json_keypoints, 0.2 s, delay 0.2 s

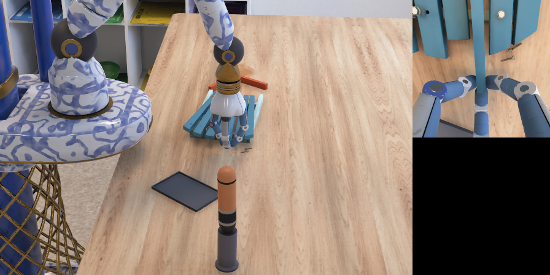R 426 32 41, 0 0 -100, 81 -58 0, 7, tips 0 -13 146, 11 7 146, -7 4 144. Base. Camera 485 -1508 903, -6 87 -48, 100 7 0
{"arm": {"points": [425.2, 31.8, 161.2, 414.8, 40.0, 41.2, 436.4, 24.5, 41.2], "thumb": [0.0, -13.0, 146.0], "index": [10.7, 6.6, 145.6], "middle": [-7.1, 4.4, 144.2]}, "base": [0.0, 0.0, 0.000]}

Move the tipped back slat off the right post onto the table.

{"arm": {"points": [421.8, -8.3, 160.9, 414.1, -2.2, 40.9, 430.4, -13.9, 40.9], "thumb": [0.0, -7.0, 143.9], "index": [5.5, -1.0, 141.6], "middle": [-5.9, 3.7, 143.7]}, "base": [0.1, -0.1, 0.000]}
